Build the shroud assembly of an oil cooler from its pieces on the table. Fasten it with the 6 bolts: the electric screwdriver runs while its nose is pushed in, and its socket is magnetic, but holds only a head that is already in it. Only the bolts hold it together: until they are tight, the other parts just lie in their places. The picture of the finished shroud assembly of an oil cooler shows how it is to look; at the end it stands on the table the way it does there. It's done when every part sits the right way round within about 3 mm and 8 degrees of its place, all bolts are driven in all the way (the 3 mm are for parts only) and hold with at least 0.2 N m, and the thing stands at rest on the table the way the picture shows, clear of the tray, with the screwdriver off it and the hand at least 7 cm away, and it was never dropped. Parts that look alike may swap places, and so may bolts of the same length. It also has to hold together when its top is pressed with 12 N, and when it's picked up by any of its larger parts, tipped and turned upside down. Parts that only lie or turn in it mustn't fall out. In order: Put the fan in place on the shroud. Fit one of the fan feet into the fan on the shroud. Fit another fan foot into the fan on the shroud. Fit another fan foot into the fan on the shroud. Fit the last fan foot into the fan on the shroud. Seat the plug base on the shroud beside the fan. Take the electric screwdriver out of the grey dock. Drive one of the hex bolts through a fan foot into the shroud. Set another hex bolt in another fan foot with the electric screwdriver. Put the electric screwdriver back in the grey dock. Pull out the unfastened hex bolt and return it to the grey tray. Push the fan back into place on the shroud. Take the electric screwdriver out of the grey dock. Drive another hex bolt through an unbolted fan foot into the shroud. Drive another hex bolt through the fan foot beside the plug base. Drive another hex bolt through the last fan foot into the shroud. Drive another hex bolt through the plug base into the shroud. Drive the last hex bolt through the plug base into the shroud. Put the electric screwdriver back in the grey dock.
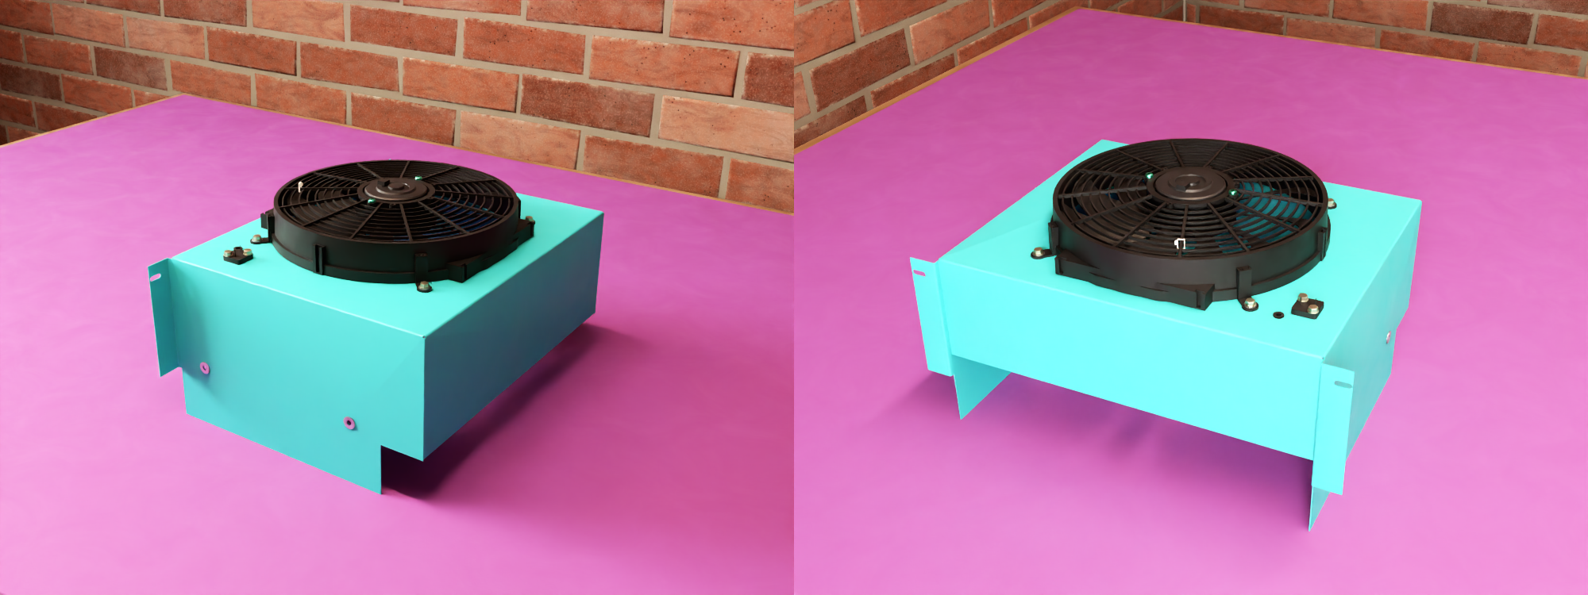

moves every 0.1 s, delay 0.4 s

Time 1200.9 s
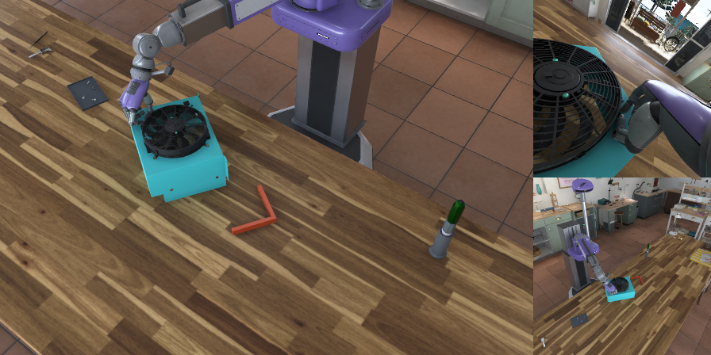C550 R405802554515598489443499418000t517535604i518561604m506537587r491532578l482532570e431750598

Rt500502501i500498500
Rt500502499i500498499m500499499r500500499
Rt501504498i501496498m500498497r500499496l501500498
Rm500498496l501499496
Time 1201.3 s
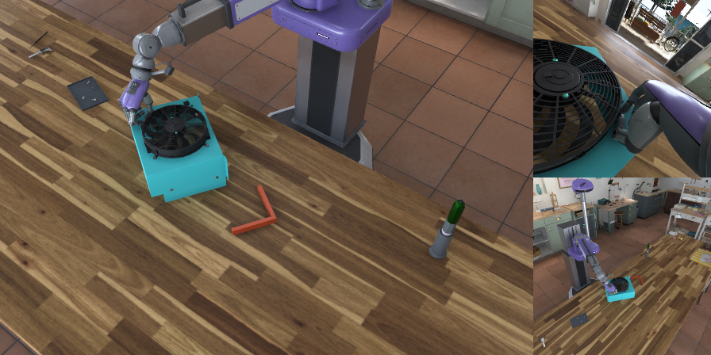C550 R405802554515598489443499418000t517535604i518561604m506537587r491532578l482532570e431750598

Rt501505498i501496498m500498496r500499496l502499496
Rt500506498i500496498m500498496r500499496l502499496
R500500500t500507498i500496498m500498496r500499496l501500496
Rt500507498m500499496r500499496l501499496
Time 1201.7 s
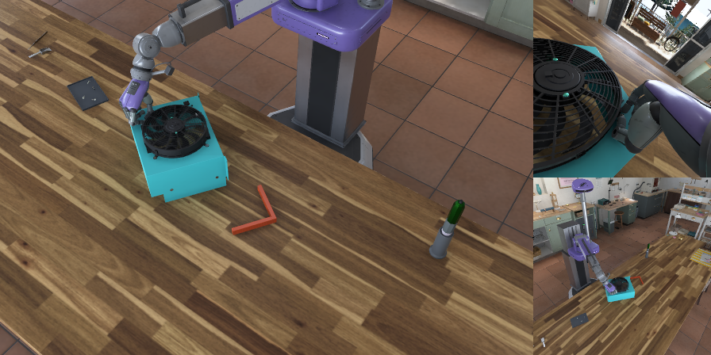C550 R405802555515598489443499418000t518536603i519557603m507535584r491531576l482532568e431751598

Rt500507497m500499496r500499496l501500496
Ri500498500m500499496r500499496l501500496
Rt501507496m500499496r500499496
Rm500499496r500499496l500500497
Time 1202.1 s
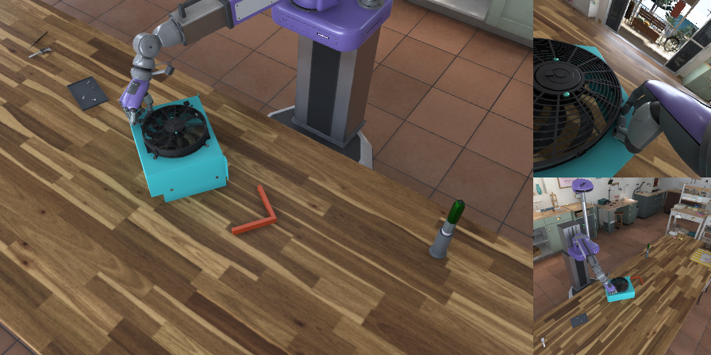C550 R405802555515598489443499418000t518537604i520555601m507533579r492530572l483531563e431750599

Rm500500496r500500496
R499503499r500500496
R498504499501500500500m500500497
Rm500501498r500500497
